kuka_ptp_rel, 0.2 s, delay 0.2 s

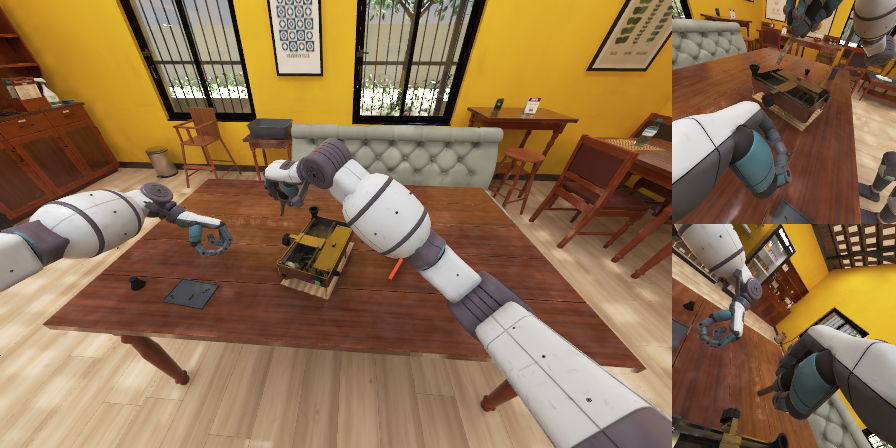R joints 81 14 -47 100 39 -64 -2, 804 161 308, 43 16 -89, 46 81 37, 22, tips 21 31 152, 33 75 154, 9 73 154. L joints 98 53 -84 59 133 -82 -44, 734 389 126, -54 -30 -78, -57 82 9, 0, tips 24 -49 133, 28 -65 136, 9 -56 79. Torso joints 453. Base. Head 0 38. Camera 217 0 662, 79 0 -62, 0 -100 0

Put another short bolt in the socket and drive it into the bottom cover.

R: PTP_REL {A1 -0.43, A2 0.46, A3 -0.30, A4 -0.20, A5 7.12, A6 4.46, A7 -7.53}
R: GRIP(6.9)
L: PTP_REL {A1 -0.12, A2 0.92, A3 0.61, A4 1.61, A5 1.02, A6 3.27, A7 7.03}
